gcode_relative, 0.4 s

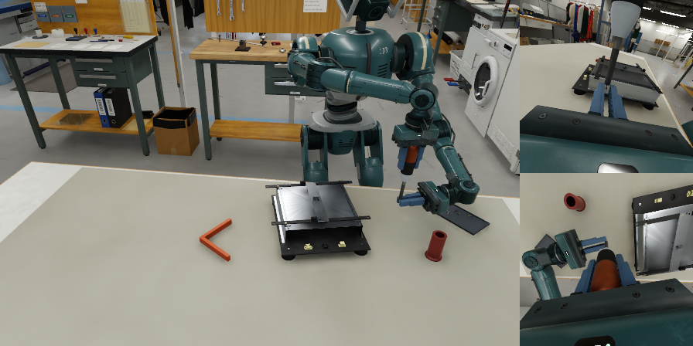R 552 -2 257, -1 0 -100, 0 -100 0, 34. L 550 8 121, 0 -100 -7, -100 0 0, 9. Base. Camera 1438 -528 822, -84 9 -53, 11 99 -2

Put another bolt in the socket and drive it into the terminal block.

T1 G91 G1 X0.0 Y-2.6 Z5.7 A0.0 B0.0 C0.0 S0.0
T2 G91 G1 X-0.1 Y13.0 Z-2.8 A1.5 B-1.3 C-0.3 S9.2
